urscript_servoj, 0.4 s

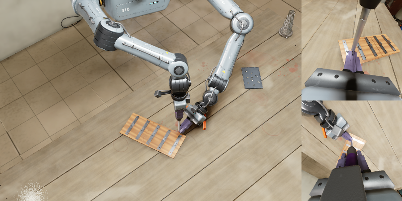R joints 101 -5 -122 70 -62 22 86, 533 28 247, 0 0 -100, 98 -17 0, 34. L joints 58 35 -107 77 -2 13 -122, 527 43 72, 29 -78 -55, -94 -34 0, 2. Torso joints 666. Base. Camera 1356 -250 1563, -57 11 -81, 28 96 -7
servoj([1.7706, -0.0850, -2.1292, 1.2137, -1.0880, 0.3850, 1.5090]) # right
rq_move(163) # right
servoj([1.0076, 0.6024, -1.8640, 1.3410, -0.0289, 0.2301, -2.1343]) # left
rq_move(250) # left
set_torso([0.666])
set_base([0.000, 0.000, 0.0000])

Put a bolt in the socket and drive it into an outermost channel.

servoj([1.7724, -0.0848, -2.1285, 1.2152, -1.0884, 0.3842, 1.5090]) # right
rq_move(255) # right
servoj([1.0108, 0.6061, -1.8636, 1.3480, -0.0311, 0.2274, -2.1335]) # left
rq_move(255) # left
set_base([0.000, 0.000, 0.0001])
